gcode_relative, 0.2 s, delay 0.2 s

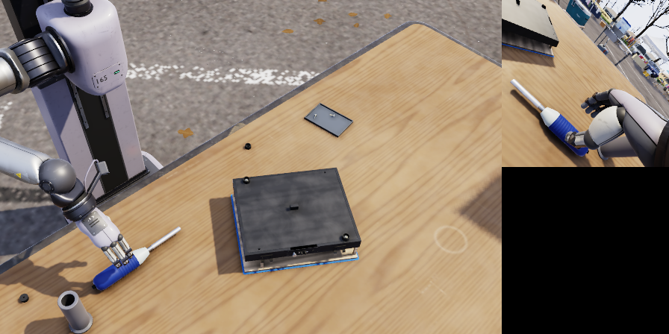R 544 -248 852, 0 13 -99, 100 2 0, 48, tips 13 9 104, 18 70 105, 3 70 106, -10 70 102. Base. Camera 1142 -426 1788, -48 43 -77, 66 75 1

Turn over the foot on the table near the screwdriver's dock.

G91 G1 X-0.1 Y-0.1 Z1.2 A0.0 B0.0 C0.0 S48.2
